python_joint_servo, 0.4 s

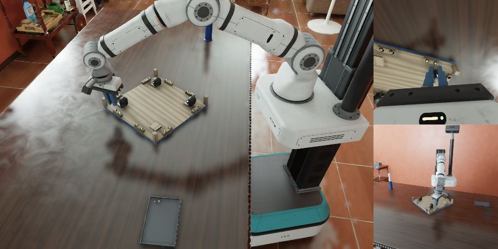R joints 4 59 60 -10 65 -60, 742 -88 73, -8 -15 -99, 87 -50 0, 9. Torso joints 455. Base. Camera 612 829 776, -13 -72 -68, -99 17 0
arm.servo_j([0.077, 1.025, 1.056, -0.175, 1.139, -1.049])
arm.gripper.move(0.009)
torso.move(0.455)
base.move(0.000, 0.000, 0.000)

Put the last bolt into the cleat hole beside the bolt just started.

arm.servo_j([-0.056, 1.013, 1.095, -0.317, 1.140, -1.124])
arm.gripper.move(0.010)
